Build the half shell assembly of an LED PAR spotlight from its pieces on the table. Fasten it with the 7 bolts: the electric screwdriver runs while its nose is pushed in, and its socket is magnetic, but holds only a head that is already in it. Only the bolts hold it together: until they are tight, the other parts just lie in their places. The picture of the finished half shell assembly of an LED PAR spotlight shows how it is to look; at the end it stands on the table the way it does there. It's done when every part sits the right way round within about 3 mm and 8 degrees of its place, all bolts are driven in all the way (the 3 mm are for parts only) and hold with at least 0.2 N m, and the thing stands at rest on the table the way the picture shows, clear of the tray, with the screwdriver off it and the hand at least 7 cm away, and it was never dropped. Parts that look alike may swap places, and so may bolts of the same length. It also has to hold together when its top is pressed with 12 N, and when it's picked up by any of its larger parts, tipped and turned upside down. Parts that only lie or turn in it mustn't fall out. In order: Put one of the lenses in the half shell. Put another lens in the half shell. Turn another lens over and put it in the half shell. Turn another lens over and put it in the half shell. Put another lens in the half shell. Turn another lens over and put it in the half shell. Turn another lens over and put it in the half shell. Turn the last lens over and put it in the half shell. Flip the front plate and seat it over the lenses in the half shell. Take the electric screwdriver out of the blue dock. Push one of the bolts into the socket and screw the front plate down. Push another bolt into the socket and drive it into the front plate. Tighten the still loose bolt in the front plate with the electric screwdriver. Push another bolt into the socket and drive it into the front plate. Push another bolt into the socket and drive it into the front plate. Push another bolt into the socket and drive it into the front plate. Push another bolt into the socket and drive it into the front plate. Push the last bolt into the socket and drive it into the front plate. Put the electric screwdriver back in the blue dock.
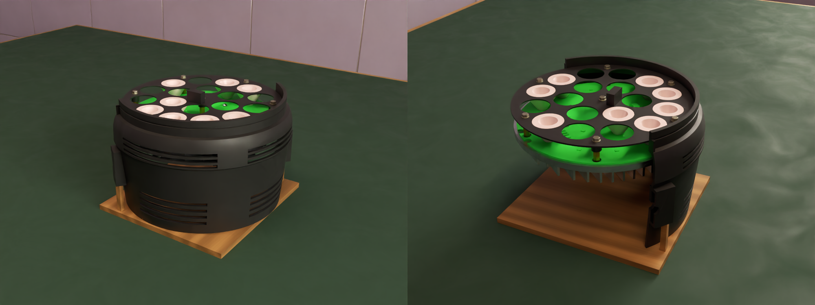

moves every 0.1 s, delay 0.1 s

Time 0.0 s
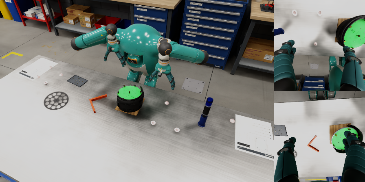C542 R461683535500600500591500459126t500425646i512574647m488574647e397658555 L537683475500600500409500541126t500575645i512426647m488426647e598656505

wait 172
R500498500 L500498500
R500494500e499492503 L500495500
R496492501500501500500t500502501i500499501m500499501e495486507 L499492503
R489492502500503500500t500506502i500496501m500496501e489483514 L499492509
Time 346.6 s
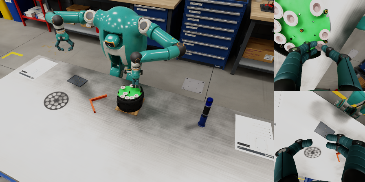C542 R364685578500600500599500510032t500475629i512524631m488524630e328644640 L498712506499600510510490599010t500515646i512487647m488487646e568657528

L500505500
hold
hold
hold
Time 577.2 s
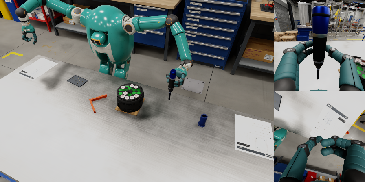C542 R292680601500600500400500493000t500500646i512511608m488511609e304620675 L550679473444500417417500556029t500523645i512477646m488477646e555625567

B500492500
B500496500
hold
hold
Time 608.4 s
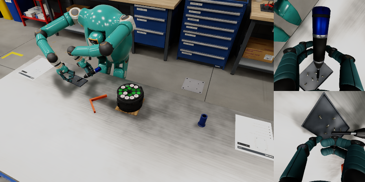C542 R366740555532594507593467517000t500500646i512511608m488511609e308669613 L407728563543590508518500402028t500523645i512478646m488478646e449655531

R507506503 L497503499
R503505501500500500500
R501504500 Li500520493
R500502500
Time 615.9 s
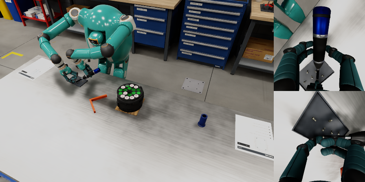C542 R370743556532595506593467517000t500500645i512511608m488511609e310677614 L405729562540589521523512404028t500523645i512478646m488478646e452659530

L500500498514493503500
L500500498513493502500
L501500498513493502500
L501500498513493502500
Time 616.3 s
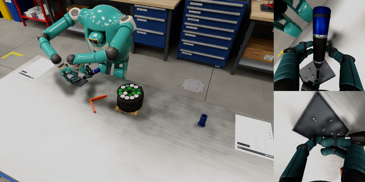C542 R370743556532595506593467517000t500500645i512511608m488511609e310677614 L406730562532583545533535412028t500523645i512478646m488478646e460665528

L501500498514493502500
Rt500499500 L500500499514493503500t500475490
R501500500 L501501499513493503500
L501500499509495501500
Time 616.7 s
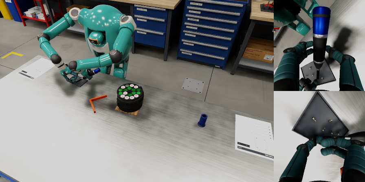C542 R370743556532594506593467517000t500500645i512511608m488511609e311677614 L406730562523573564540553425028t500523645i512478646m488478646e466670529

hold
hold
hold
hold
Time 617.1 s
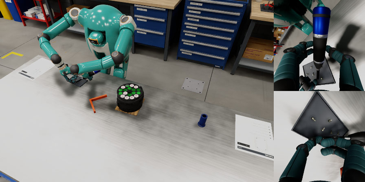C542 R370743556532595506593467517000t500500645i512511608m488511609e311677614 L406730562520569569542557430028t500523645i512478646m488478646e466671529

R501500501
hold
hold
hold
hold
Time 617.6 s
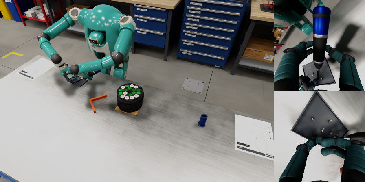C542 R371743556532595506593467517000t500500645i512511608m488511609e311677614 L406730562520570569542557430028t500523645i512478646m488478646e466671529

R501500500
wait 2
R499499500 Lm500518494
R498497500
R495494499 L501498500
R492492498 L502496501
R488491497 L503495501496502500500
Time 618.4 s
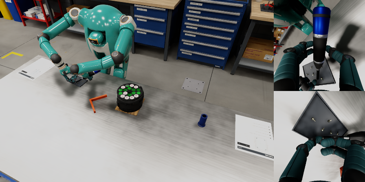C542 R369741556532594506593467517000t500500645i512511608m488511609e310676615 L406729562520570569542557430028t500523645i512478646m488478646e467671529

R485493495 L504494501492504499500
R486494494 L505493502486507498500
R489496495 L505494503482510497500
R493498497 L505494504480511496500
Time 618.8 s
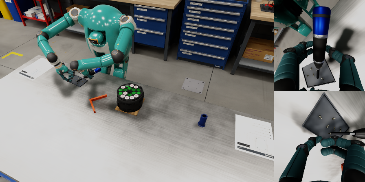C542 R364738554532594506593467517000t500500645i512511608m488511609e309674615 L408728562527579555537545419028t500523645i512478646m488478646e465664527

L505494505480510496500
L505493504480510496500
L505494504480510496500
L504495503483509497500
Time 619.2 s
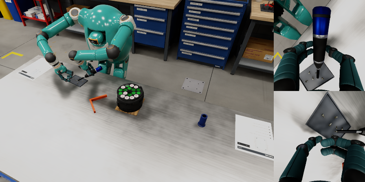C542 R362738553532594506593467517000t500500645i512511608m488511609e309674615 L410726563537588529527520406028t500523645i512478646m488478646e459658527

L503496502488507498500
L502497501494504499500
hold
hold
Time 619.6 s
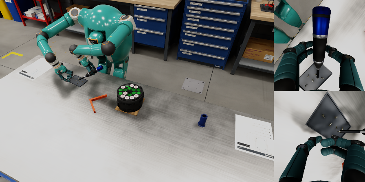C542 R362738553532595506593467517000t500500645i512511608m488511609e309674615 L412725564542590508517501401028t500523645i512478646m488478646e453653529

hold
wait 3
L500499500499500500500
hold
hold
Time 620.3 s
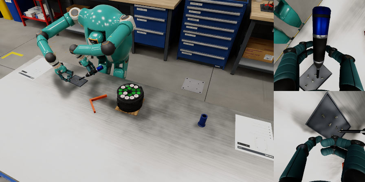C542 R363738553532595506593467517000t500500645i512511608m488511609e309674615 L412725564542590507517500401028t500523645i512478646m488478646e453653529

hold
hold
hold
hold
hold
hold
Li500519493
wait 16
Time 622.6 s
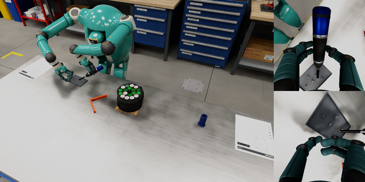C542 R363738553532595506593467517000t500500645i512511608m488511609e309674615 L412725564542590507517500401028t500523645i512478646m488478646e453653529

hold
hold
hold
hold
hold
hold
hold
Lm500519493
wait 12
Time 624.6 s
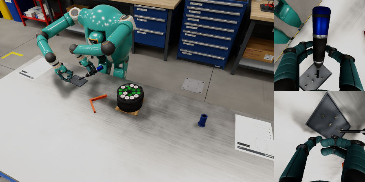C542 R363738553532595506593467517000t500500645i512511608m488511609e309674615 L412725564542590507517500401028t500523645i512478646m488478646e453653529

hold
hold
hold
hold
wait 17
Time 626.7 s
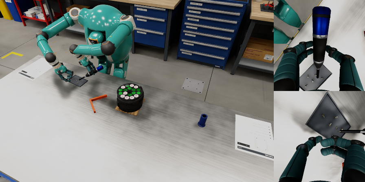C542 R362738553532595506593467517000t500500645i512511608m488511609e309674615 L412725564542590507517500401028t500523645i512478646m488478646e453653529

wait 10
L501498500501499500500
L506494497502495498500
L512489494504490495500
L521482489507483492500
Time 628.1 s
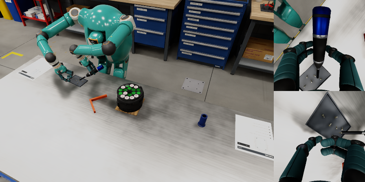C542 R362738553532594506593467517000t500500645i512511608m488511609e309674615 L415722563544589513524502403028t500523645i512478646m488478646e456652528

L530477486510477489500
L535473483512471487500
L536472483513468486500
L534471483515467486500
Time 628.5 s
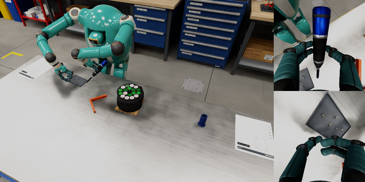C542 R363738553532594506593467517000t500500645i512511608m488511609e309674615 L429712557547575546562510422028t500523645i512478646m488478646e474650523

L531471483516467487500e547487497
L528471482516467489500e546483500
L527471480516466490500
L526472477517466492500
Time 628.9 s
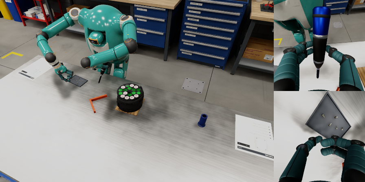C542 R362738553532594506593467517000t500500645i512511608m488511609e308674615 L441699550525553581593511465028t500523645i512478646m488478646e495645523

L526473474517466494500
L526473471517465496500
L527474468516465497500
L529475465515466499500
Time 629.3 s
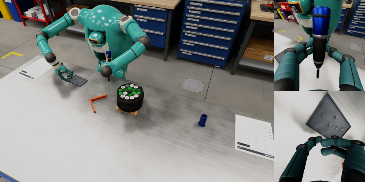C542 R363738553532594506593467517000t500500645i512511608m488511609e308674615 L452687538481531593598506518028t500523645i512478646m488478646e516644530

L532476463514466501500
L535478463512467503500
L537481464511469504500
L537485468509473504500
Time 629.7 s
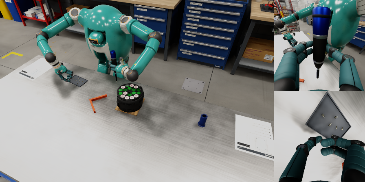C542 R363738553532594506593467517000t500500645i512511608m488511609e308674615 L466677522437513576577502564028t500523645i512478646m488478646e532641539

L534490472507477504500
L527497479504482504500
L517503487502489503500
L508506494501495501500
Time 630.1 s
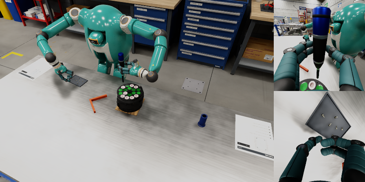C542 R363738553532595506593467517000t500500645i512511608m488511609e308674615 L477675512418504557557501582028t500523645i512478646m488478646e539641545

L502506498501498500500
hold
hold
hold
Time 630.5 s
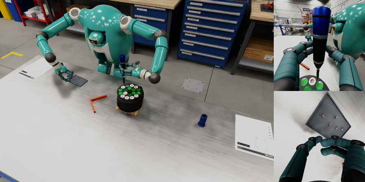C542 R362738553532595506593467517000t500500645i512511608m488511609e308674615 L478677511417504556556500583028t500523645i512478646m488478646e539642544

hold
hold
hold
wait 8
L500502501
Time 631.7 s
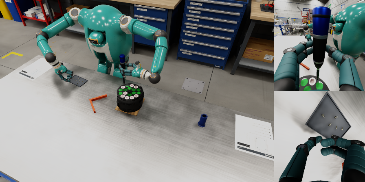C542 R363738553532595506593467517000t500500645i512511608m488511609e308674615 L478677511417504556556500583028t500523645i512478646m488478646e539642544

L499506501
L499507502
hold
hold
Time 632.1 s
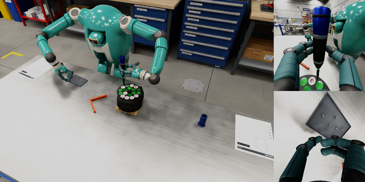C542 R363738553532595506593467517000t500500645i512511608m488511609e308674615 L477679512417503556556500583028t500523645i512478646m488478646e538643544

L500499500
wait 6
R499497500 L500497500
R498494500 L500493500
R493488502 L499487502499501500500
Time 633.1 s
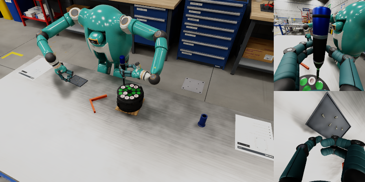C542 R362737553532595506593467517000t500500645i512511608m488511609e308673615 L477679512417504556556500583028t500523645i512478646m488478646e539642544

R487483506500500501500 L498483504498503500500
R479478511499500502500 L495486510496506499500
R471476518499500504500 L490496519493512498500
R465476524500500505500 L486508529489518498500e494494496
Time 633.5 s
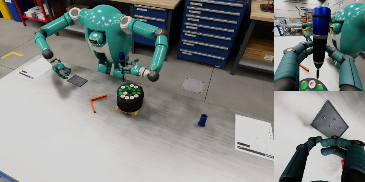C542 R355730556530595505594470517000t500500645i512511608m488511609e303667621 L476674515421507561561503579028t500523645i512478646m488478646e539639545

R462476527500500505500 L484519536486523498500
R461476528499500505500 L486527539483527499500
R461479530500500505500 L489533540482530501500
R461477528500500505500 L492531538481531504500
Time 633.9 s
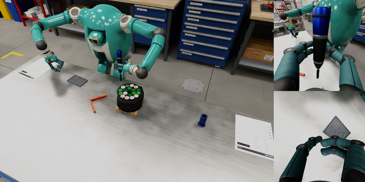C542 R339720568522597504596477517000t500500645i512511608m488511609e296656637 L470684531447524581585516550028t500523645i512478646m488478646e535639542

R461477527499499505500 L495532535481532507500
R461478528499499505500 L497533531481533509500
R461477528500500505500 L497532526481533511500
R461477528500501505500e501468535 L497530521482533512500e486504489
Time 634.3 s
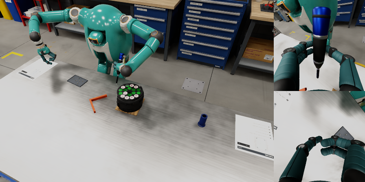C542 R322710580515599502597485518000t500500645i512511608m488511609e294644652 L469698546485546588594533498028t500523645i512478646m488478646e530642538

R461477528499500505500 L496529516483533513500
R461477529499500505500 L494529512484533514500
R461475529499500506500 L491526507484532516500
R464478528500500505500 L489527505485532517500
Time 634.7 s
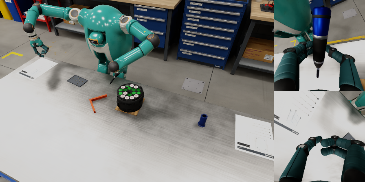C542 R305700592508600501598492518000t500500645i512511608m488511609e297630667 L467712552515567573572543446028t500523645i512478646m488478646e523645533

R467480524500500505500 L485526503486532517500
R473484519500500504500 L481524501486532518500
R481489513500500503500 L477521500486532519500
R490494508 L473519501486532519500e483507494
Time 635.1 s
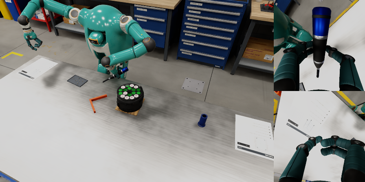C542 R292692601502600500598498518000t500500645i512511608m488511609e300624674 L462723552524583550532542415028t500523645i512478646m488478646e518649530

R496498503 L469518501486531519500
L466515501486530519500
R500502500500500500500 L464515502486530519500
L466513502487527518500
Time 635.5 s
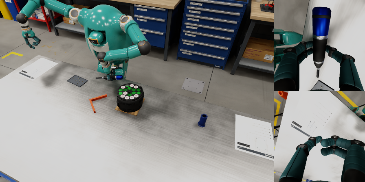C542 R290691602500600500598500518000t500500645i512511608m488511609e301622675 L447732551513598518472521406028t500523645i512478646m488478646e508655527

L472513502490521514500
L482512501493514509500
L491512501496507505500e495507499
L497510500
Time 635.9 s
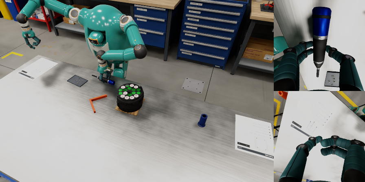C542 R290691602500600500598500518000t500500645i512511608m488511609e301622676 L436738552498600502445501417028t500523645i512478646m488478646e504660527

L499507500500500501500
L500502500
hold
L500499500
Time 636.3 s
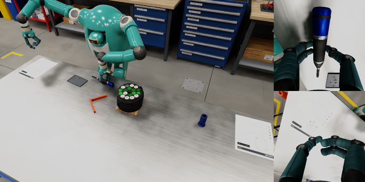C542 R290691602500600500598500518000t500500645i512511608m488511609e301622676 L435741552497600502444500417028t500523645i512478646m488478646e504661527

hold
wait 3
L500499500
L500500500
L500502500
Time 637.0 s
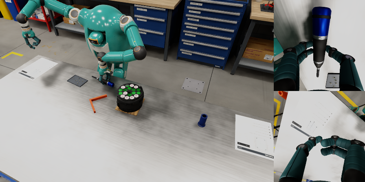C542 R290691602500600500598500518000t500500645i512511608m488511609e301622676 L435741552497600502445500417028t500523645i512478646m488478646e504661527

hold
L500501500
L500501500
L500501500
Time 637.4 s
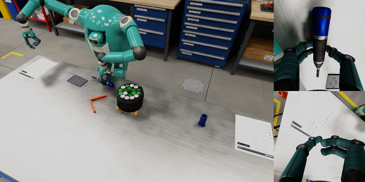C542 R290691602500600500598500518000t500500645i512511608m488511609e301622676 L435742552497600502445500417028t500523645i512478646m488478646e504662527

L500501500
L500502501
L500499500
hold
Lt500475489
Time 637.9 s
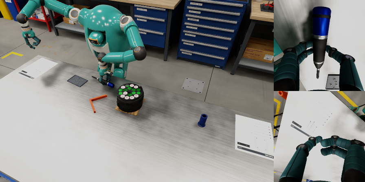C542 R290691602500600500598500518000t500500645i512511608m488511609e301622675 L435743552497600502444500417028t500523645i512478646m488478646e504662527

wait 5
L500500500t500483494i500512496m500513496
Lt500496499i500503499m500503499
Lt500501500i500499500m500499500
Lt500502500i500498500m500498500
Lt500503500i500497500m500497500
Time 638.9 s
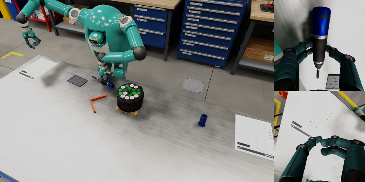C542 R290691602500600500598500518000t500500645i512511608m488511609e301622676 L435743552497600502444500417031t500525646i512476646m488476646e504662527

Lt500505500i500496500m500496500
Li500496500m500496500
hold
hold
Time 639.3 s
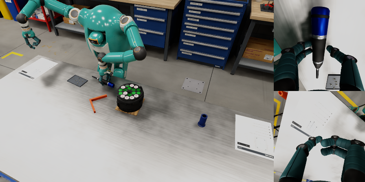C542 R290691602500600500598500518000t500500645i512511608m488511609e301622675 L435743552497600502445500417040t500529646i512472646m488472646e504662527

hold
hold
hold
hold
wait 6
